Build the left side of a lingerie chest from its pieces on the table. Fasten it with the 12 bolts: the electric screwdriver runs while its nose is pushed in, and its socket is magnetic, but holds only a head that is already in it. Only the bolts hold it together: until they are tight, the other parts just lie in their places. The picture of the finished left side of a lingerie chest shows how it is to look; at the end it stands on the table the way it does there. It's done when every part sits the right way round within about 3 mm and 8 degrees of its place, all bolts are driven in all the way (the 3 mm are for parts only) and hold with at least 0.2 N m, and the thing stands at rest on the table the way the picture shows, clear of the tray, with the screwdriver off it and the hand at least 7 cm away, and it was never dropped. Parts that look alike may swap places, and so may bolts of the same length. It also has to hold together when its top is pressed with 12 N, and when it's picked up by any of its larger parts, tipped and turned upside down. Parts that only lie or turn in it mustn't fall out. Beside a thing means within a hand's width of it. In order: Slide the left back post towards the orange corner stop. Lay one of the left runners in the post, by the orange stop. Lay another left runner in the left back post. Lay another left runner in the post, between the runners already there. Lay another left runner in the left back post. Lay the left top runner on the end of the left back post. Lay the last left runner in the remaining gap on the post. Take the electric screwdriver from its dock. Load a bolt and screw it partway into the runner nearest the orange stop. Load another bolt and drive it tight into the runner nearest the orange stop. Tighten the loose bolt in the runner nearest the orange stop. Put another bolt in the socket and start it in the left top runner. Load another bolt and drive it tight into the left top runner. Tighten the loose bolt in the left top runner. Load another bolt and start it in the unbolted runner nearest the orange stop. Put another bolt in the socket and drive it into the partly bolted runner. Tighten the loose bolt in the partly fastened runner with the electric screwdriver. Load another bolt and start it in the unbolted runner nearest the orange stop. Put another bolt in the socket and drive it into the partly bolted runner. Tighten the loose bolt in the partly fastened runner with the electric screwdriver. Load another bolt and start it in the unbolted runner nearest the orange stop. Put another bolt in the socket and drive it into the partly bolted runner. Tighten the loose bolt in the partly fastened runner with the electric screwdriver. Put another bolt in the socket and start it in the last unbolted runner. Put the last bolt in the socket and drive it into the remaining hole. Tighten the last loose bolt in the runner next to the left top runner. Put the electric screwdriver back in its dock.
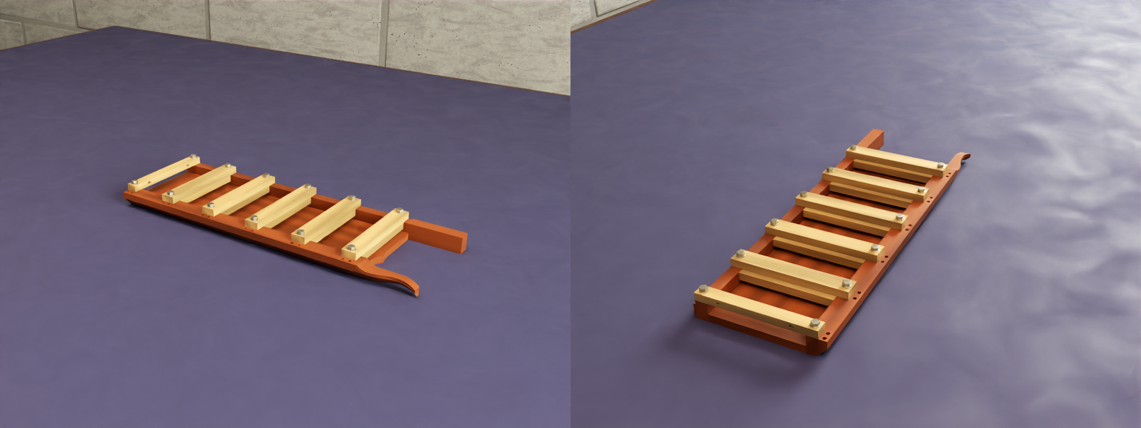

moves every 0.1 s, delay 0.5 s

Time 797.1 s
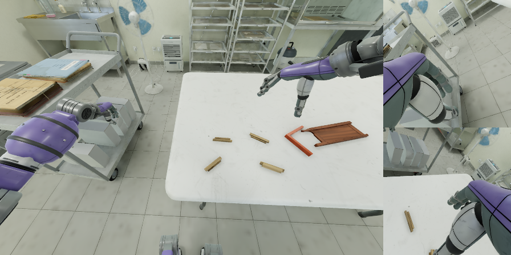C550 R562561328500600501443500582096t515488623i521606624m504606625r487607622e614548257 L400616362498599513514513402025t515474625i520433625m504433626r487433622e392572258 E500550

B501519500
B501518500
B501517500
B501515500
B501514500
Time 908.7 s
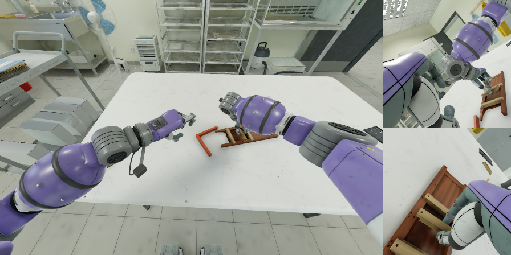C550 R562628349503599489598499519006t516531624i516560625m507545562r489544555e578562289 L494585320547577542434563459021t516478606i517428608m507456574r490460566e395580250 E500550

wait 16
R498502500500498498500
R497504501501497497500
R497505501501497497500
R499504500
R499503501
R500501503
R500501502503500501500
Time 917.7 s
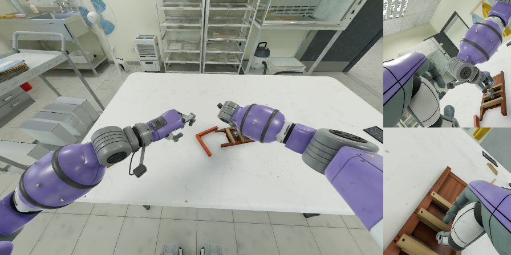C550 R561628348505600502597495523011t516528624i515565625m507544567r490541560e580562285 L494582318547577543435563458021t516478606i517428608m507456574r490460566e395577247 E500550

hold
hold
hold
hold
hold
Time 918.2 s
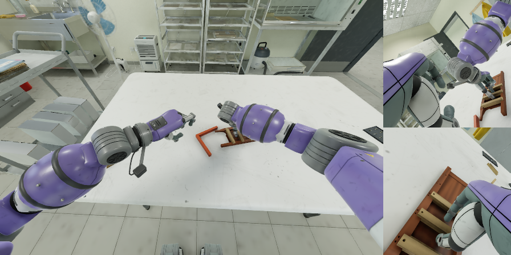C550 R561628349505600502597495523015t515526624i515568625m507544574r490540566e580562285 L494582318547577543435563458021t516478606i517428608m507456574r490460566e395577247 E500550

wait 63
R500498500
R500495500e502495502
R500491500
R500489500
R500485500
R501482501
R500479500
R498478499
R498484499
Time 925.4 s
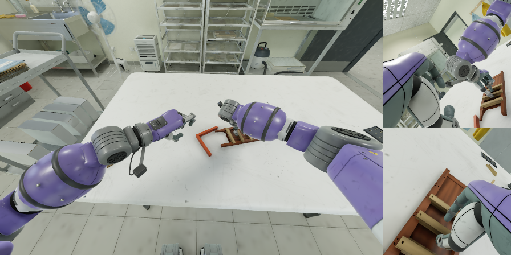C550 R561625348505600502597495523015t515526624i515568625m507544574r490540566e581560286 L494582318547577543435563458021t516478606i517428608m507456574r490460566e395577247 E500550

hold
hold
R500500500
hold
B500500498
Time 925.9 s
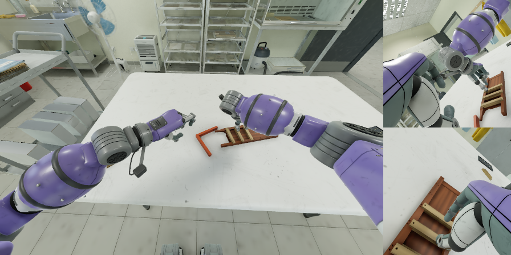C550 R560615348505600502597495523015t515526624i515568625m507544574r490540566e583557286 L494582318547577543435563458021t516478606i517428608m507456574r490460566e395577247 E500550

B501501490
B502503480
B502503476
B501502485
hold
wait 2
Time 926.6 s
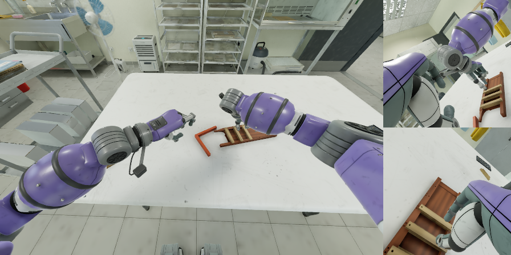C550 R562615347505600502598495521015t515526624i515568625m507544574r490540566e584557285 L496582318547577542434563459021t516478606i517428608m507456574r490460566e396577249 E500550

hold
hold
hold
hold
hold
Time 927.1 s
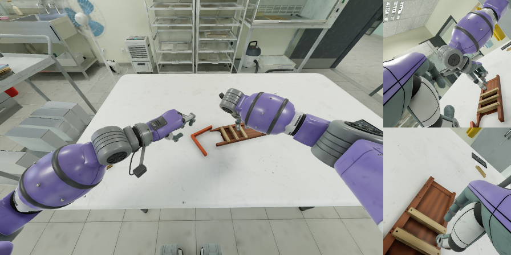C550 R560615348505600502597495523015t515526624i515568625m507544574r490540566e583557286 L494582318547577543435563458021t516478606i517428608m507456574r490460566e395577247 E500550

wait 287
L496502499500501502500i500501500
L487506498500503505500t500497500i500503499m500500499r500500499
L478511496500506509500t501495499i501506498m500500497r500500497
L470514495500509512500t501493499i501506498
L466514495500511513500i501505499m500500497r500500497
L464514495500512515500t500496499i500503499m500500497r500500497
L465514494499512515500t500503501i499496502m500500503r500500503
L465513493498512515500
L464513494497513514500i499496502
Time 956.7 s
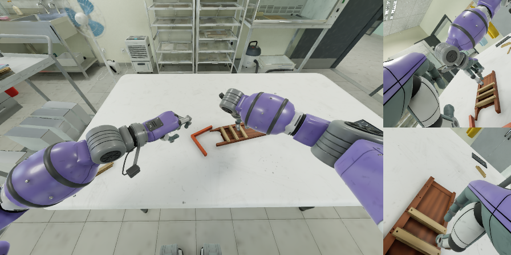C550 R560615348505600502597495523015t515526624i515568625m507544574r490540566e583557286 L488585317542581540427557462016t517475606i517432606m507456572r490459564e387565248 E500550

L463512495497514514500
L462513496496514513500
L462513495496514513500
L462513494496515512500
L463513494496515511500
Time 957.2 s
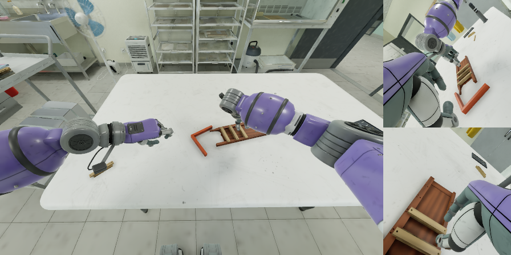C550 R560615348505600502597495523015t515526624i515568625m507544574r490540566e583557286 L471592314529590533410537477014t517473606i517432607m507456573r490460565e379549247 E500550

L462515495495516511500
L462516496494516510500
L461516495494517509500
L460517495494517508500
L459518495495517507500
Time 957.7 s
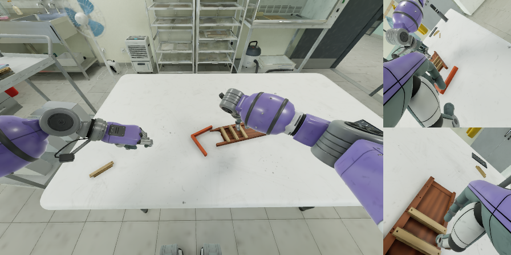C550 R560615348505600502597495523015t515526624i515568625m507544574r490540566e583557286 L451599310515596522401515499016t517475606i517431608m507456574r490459566e377544244 E500550

L460519495495518506500
L461520496495518505500
L461520496495519504500
L464520496495519503500e508507515
L468522496496518501500
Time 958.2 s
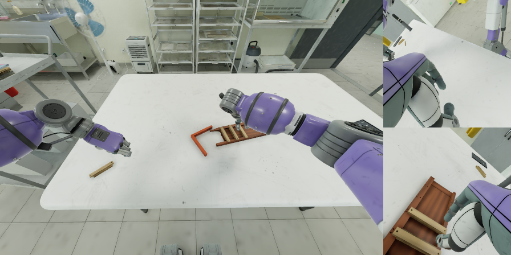C550 R560615348505600502597495523015t515526624i515568625m507544574r490540566e583557286 L428607307503599510405500530016t517475606i517431608m507456574r490459566e378546247 E500550

L474523497497517500500
L482523497497515500500
L489521499498512500500
L495520500499508500500
L498516500500504500500
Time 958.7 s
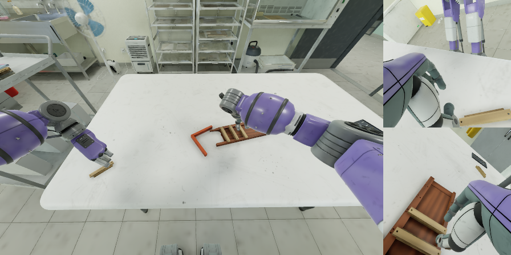C550 R560615348505600502597495523015t515526624i515568625m507544574r490540566e583557286 L409617304500600501420500560016t517475606i517431608m507456574r490459566e381550254 E500550

L499509500
hold
hold
hold
hold
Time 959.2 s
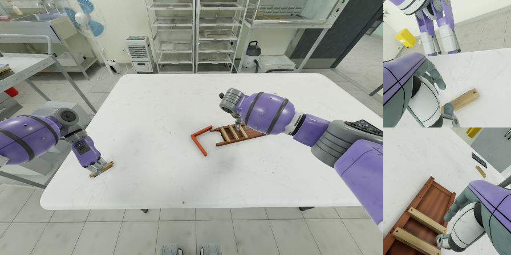C550 R560615348505600502597495523015t515526624i515568625m507544574r490540566e583557286 L402627303502600497434504575016t517475606i517431608m507456574r490459566e386554258 E500550

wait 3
L501501500500501500500
L502504501
L503508502
L503510502
L502509502
L501508501
L501507501
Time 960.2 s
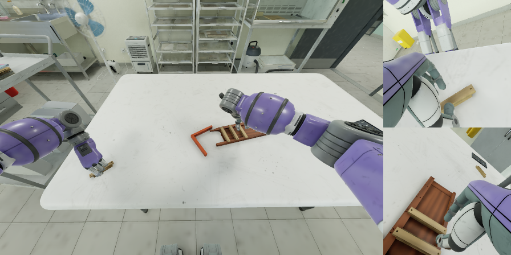C550 R560615348505600502597495523015t515526624i515568625m507544574r490540566e583557286 L402629303502600498435503576016t517475606i517431608m507456574r490459566e387556259 E500550

L500505500
L500503500
L500502500
hold
hold
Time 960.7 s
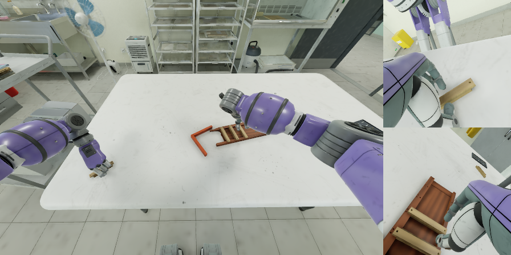C550 R560615348505600502597495523015t515526624i515568625m507544574r490540566e583557286 L403634304502600497435503576016t517475606i517431608m507456574r490459566e389558261 E500550

hold
Li500501500
Lt500495500i501505500
hold
Li501505500
L500500499i500505500
Li500505500
Lt500499500i500505500
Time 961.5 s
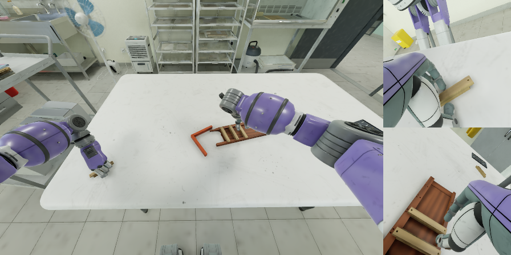C550 R560615348505600502597495523015t515526624i515568625m507544574r490540566e583557286 L403635304502600498435503576015t517474606i517432608m507456574r490459566e389559261 E500550

Lt500501500i500501499
Lt500498499i500502498m500500499r500500499
L500499501t501496498i501504497m500500497r500500497
L500498501t501495498i501505498
L500496501t500494498i501507498m500500497r500500497
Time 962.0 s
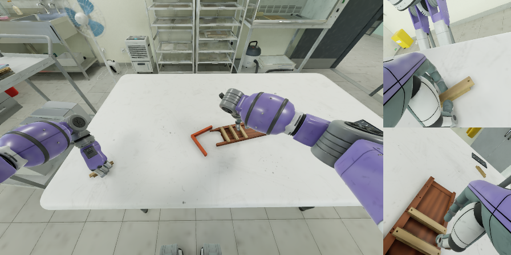C550 R560615348505600502597495523015t515526624i515568625m507544574r490540566e583557286 L403635304502600498435503576007t517470606i518439608m507456574r490459566e389559261 E500550

L500494500m500500497r500500497
L500491500m500500497
L499489500m500500497r500500497
L499491500m500500497r500499497
Lm500500497
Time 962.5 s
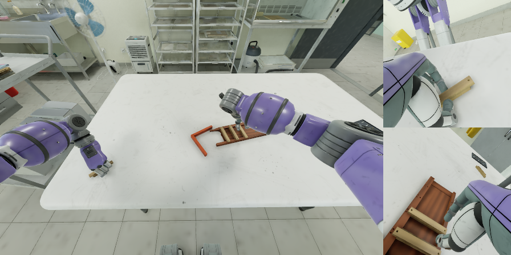C550 R560615348505600502597495523015t515526624i515568625m507544574r490540566e583557286 L403634304502600498435503576006t518469606i518439608m507456571r490459563e389558261 E500550

L501499500500501500500m500500497r500499497
Lm500500497
Lr500499498
Lm500499498
Lr500499499
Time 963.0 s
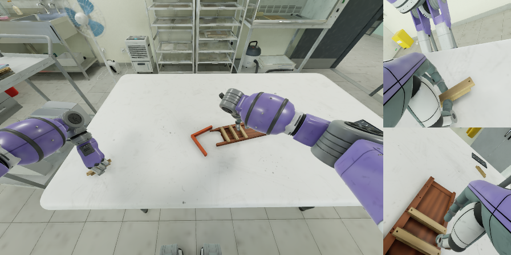C550 R560615348505600502597495523015t515526624i515568625m507544574r490540566e583557286 L403630304502600498435503576006t517468607i518439609m507456566r490459558e387557260 E500550

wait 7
L500499500
L499491499
L499483500
L499486500
hold
hold
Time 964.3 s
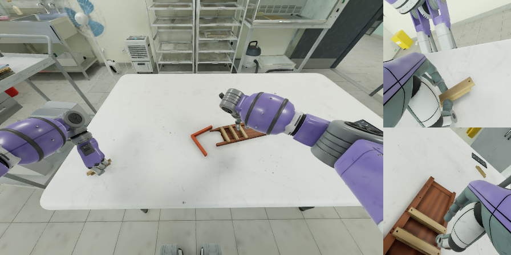C550 R560615348505600502597495523015t515526624i515568625m507544574r490540566e583557286 L403630304502600498436503576006t517468607i518439609m507455563r490457555e387557260 E500550

hold
hold
hold
Li502508496 B500498500
B500495500
B500491500
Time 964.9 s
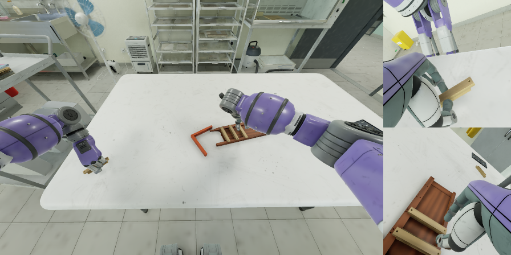C550 R560615348505600502597495523015t515526624i515568625m507544574r490540566e583557286 L402625304502600498436503576006t517468607i518439609m507455563r490457555e386555259 E500550

Lt501495497 B500488500
B500484500
B501481500
B501479500
B501476500
B500473499
B500470499
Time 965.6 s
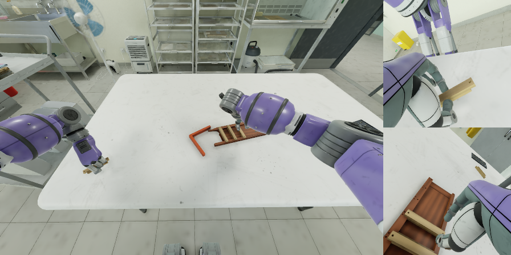C550 R564617350505600502597495523015t515526624i515568625m507544574r490540566e587559288 L406627306502600498436503577006t517468607i519439609m507455563r490457555e390557261 E500550

B501468499
B501467500
B501464500
B501462500
B501461500
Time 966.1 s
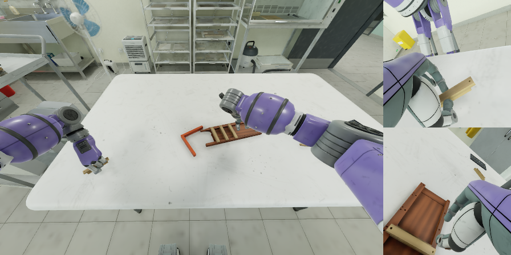C550 R566616348505600502597495523015t515526624i515568625m507544574r490540566e590558286 L408626303502600498436503577006t518468607i519439609m507455563r490457555e393555258 E500550

B501461500
B500460499
B500458499
B501458499
B501459500
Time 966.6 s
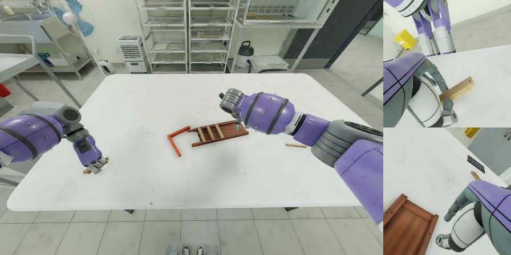C550 R563616350505600502597495523015t515526624i515568625m507544574r490540566e586558288 L405626306502600498436503577006t518468607i519439609m507455563r490457555e389556261 E500550

B501460500
B501459500
B501460499
B501461499
B501462500
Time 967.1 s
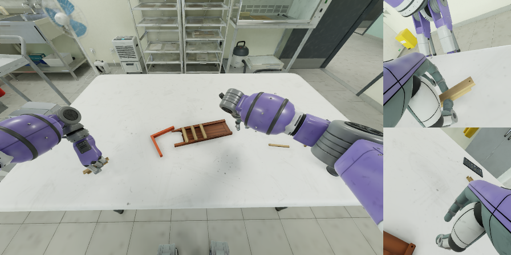C550 R565622349505600502597495522015t515526624i515568625m507544574r490540566e589564287 L407632307502600498437503577006t518468607i519439609m507455563r490457555e391562262 E500550

B501464500
B501466500
B500468499
B500470500
B500473500
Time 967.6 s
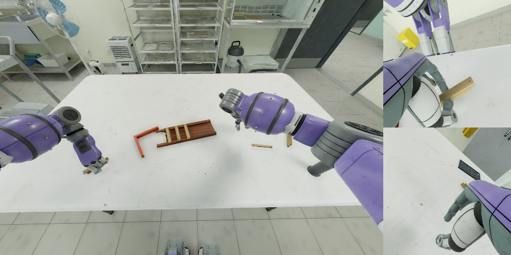C550 R568618350505600502597495523015t515526624i515568625m507544574r490540566e590560288 L410628305502600498435503576006t518468607i519439609m507455563r490457555e393557260 E500550

B501476500
B501479500
B501482500
B500485500
B500488499
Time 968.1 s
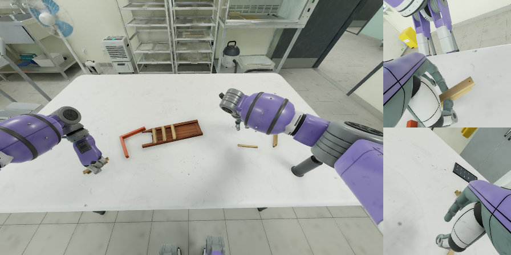C550 R565621347504600502597495523015t515526624i515568625m507544574r490540566e589563285 L408632302502600498436503577006t518468607i519439609m507455563r490457555e392561257 E500550

B500491500
B500495500
hold
hold
hold
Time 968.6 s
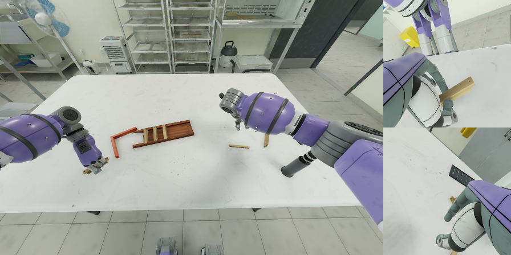C550 R562619350505600502597495524015t515526624i515568625m507544574r490540566e586561288 L405629304502600498435503576006t518468607i519439609m507455563r490457555e389559259 E500550

hold
hold
hold
hold
hold
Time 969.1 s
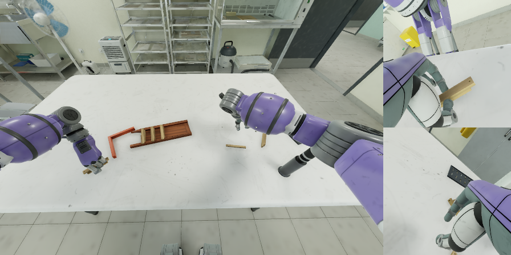C551 R562618351505600502597495523015t515526624i515568625m507544574r490540566e585560289 L404629306502600498436503576006t518468607i519439609m507455563r490457555e388558261 E500550

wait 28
L500499500t501496498
L501491502500498500500i500507496
L503481504500495500500t500497498i500506496
L513476510501490499500
L524476516501485499500i501505497m500500501r500500501
L535480522501483499500
L541485526501483498500t500498499
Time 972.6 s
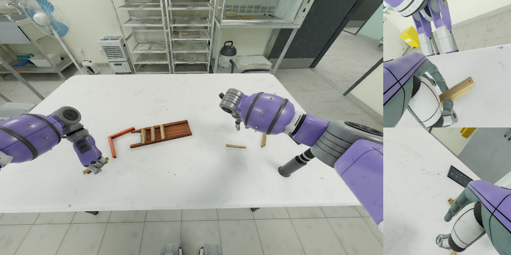C551 R562618351505600502597495523015t515526624i515568625m507544574r490540566e585560289 L404628306502600498435503576006t518469607i519440609m507455563r490457555e388557261 E500550

L544490529502484498500r500500501
L544494531502484499500m500501501
L544498531501485499500i501505498e516507519
L544500532501485498500t499498498
L544500532502486498500m500500501r500501501
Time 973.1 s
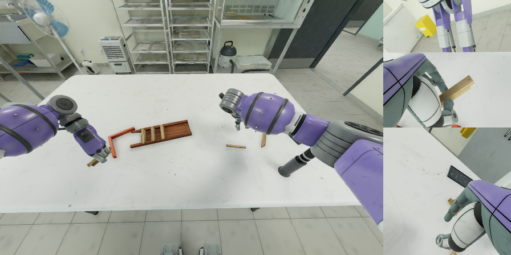C551 R562618351505600502597495523015t515526624i515568625m507544574r490540566e585560289 L415617314503600500420503560006t519469607i518439608m507455563r490457556e388556263 E500550

L544500532502486499500
L543502530502486499500
L543505530502485499500
L543505532502485499500e525505519
L545506534502485499500
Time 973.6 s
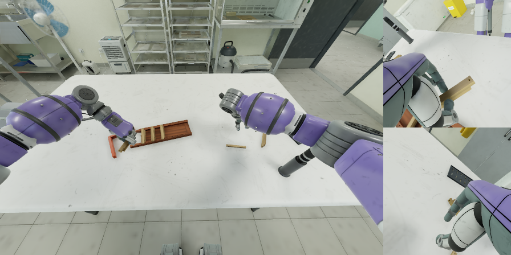C551 R562618351505600502597495523015t515526624i515568625m507544574r490540566e585560289 L438615331505600503407504536006t519469607i518440608m507456564r490457557e397561273 E500550

L544508533502485499500
L544512530502484499500
L540516527502483499500
L536519524502483499500
L526521519502485499500
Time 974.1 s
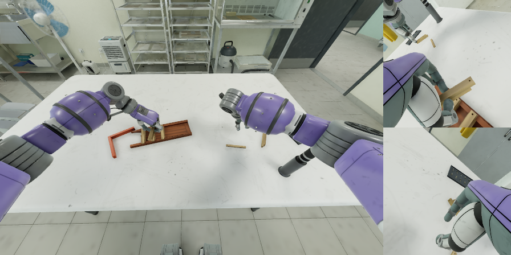C551 R562618351505600502597495523015t515526624i515568625m507544574r490540566e585560289 L461617347505600506401505511006t518469607i518440608m507456565r490458558e411564283 E500550

L516523513502488499500
L507524506502492500500
L501520502
L500513500
hold
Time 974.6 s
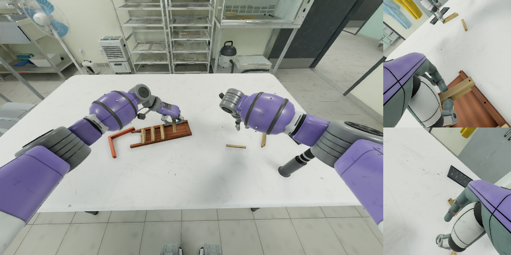C551 R562618351505600502597495523015t515526624i515568625m507544574r490540566e585560289 L482623361505599509402507483006t518469607i518440608m507456565r490458558e426568290 E500550

hold
hold
L499500500
hold
hold
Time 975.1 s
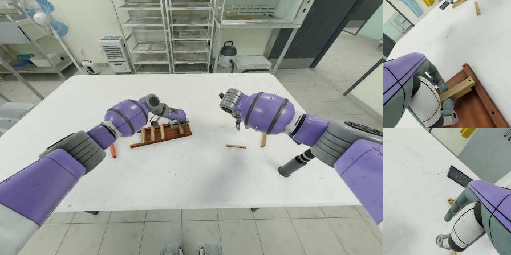C551 R562618351505600502597495523015t515526624i515568625m507544574r490540566e585560289 L485633364505599512404508474006t518469607i518440608m507456565r490458558e430571289 E500550

hold
Lt499498499
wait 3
Lt499498498
hold
hold
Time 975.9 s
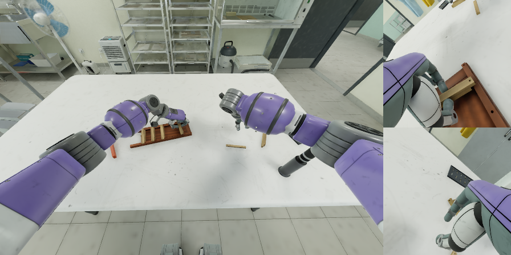C551 R562618351505600502597495523015t515526624i515568625m507544574r490540566e585560289 L484633364504599512404507474006t518469607i518440608m507456565r490458558e430571289 E500550

hold
hold
hold
hold
L501499500499502497500
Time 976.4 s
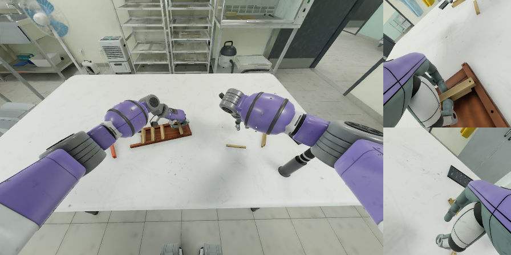C551 R562618351505600502597495523015t515526624i515568625m507544574r490540566e585560289 L484633364504599512404507474006t518469607i518440608m507456565r490458558e430571289 E500550

L501498500499503494500
L501498499499503494500
L501499499499502494500
L501499499
L501500500500501499500
L500500500
hold
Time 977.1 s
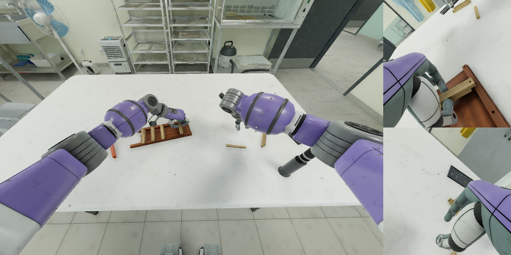C551 R562618351505600502597495523015t515526624i515568625m507544574r490540566e585560289 L485632364511599511404513477006t518469607i518440608m507456565r490458558e431572289 E500550

hold
hold
hold
hold
hold
hold
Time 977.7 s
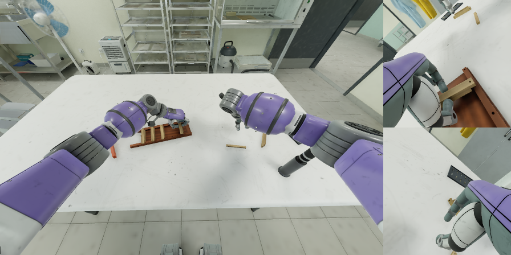C551 R562618351505600502597495523015t515526624i515568625m507544574r490540566e585560289 L485632364514599510404516478006t518469607i518440608m507456565r490458558e432572289 E500550

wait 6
L500501500499499499500
L500503499498499498500
L500504499498499498500
L500504500
L500503499
L500502498499500500500
L500502498496500500500
L500503499494500499500
L501504500493500498500t500497499i501505498
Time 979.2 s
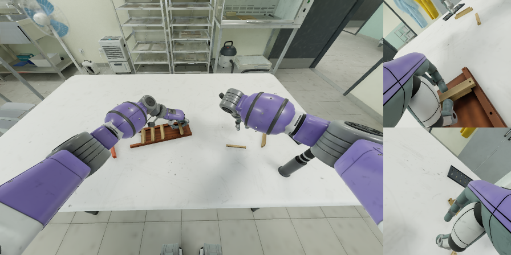C551 R562618351505600502597495523015t515526624i515568625m507544574r490540566e585560289 L485633363516598508404517476006t518469607i518440608m507456565r490458558e433572289 E500550

L501504500493500498500
L501502500495500499500
L501502500
L501502500499500500500
Lt500497498
